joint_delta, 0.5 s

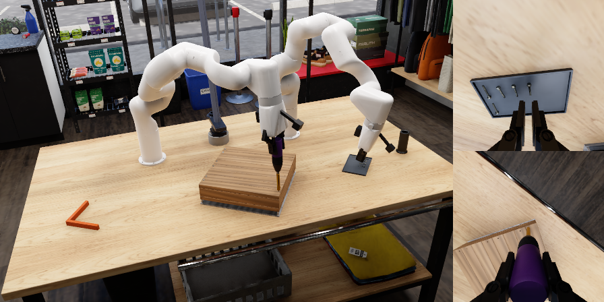R joints 30 37 10 60 -7 76 2, 608 64 276, 11 8 -99, 60 -80 0, 36. L joints -19 15 -6 127 6 50 11, 447 501 58, -16 -14 -98, 66 -75 0, 9. Camera 1753 -376 946, -85 20 -49, 26 96 -6

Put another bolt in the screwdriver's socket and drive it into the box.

R499503500511501493500464 L500500500500500500500501
